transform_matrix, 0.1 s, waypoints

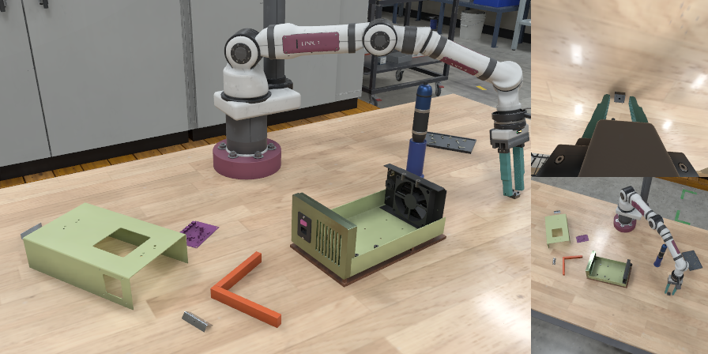R 440 438 21, 27 3 -96, -12 99 0, 35. Camera 1120 -579 583, -78 44 -44, 49 87 0
matrix: -0.956 -0.116 0.268 0.440 -0.113 0.993 0.029 0.438 -0.270 -0.003 -0.963 0.021; gripper: 0.035

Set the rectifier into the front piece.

matrix: -0.956 -0.117 0.269 0.441 -0.113 0.993 0.030 0.439 -0.271 -0.002 -0.963 0.017
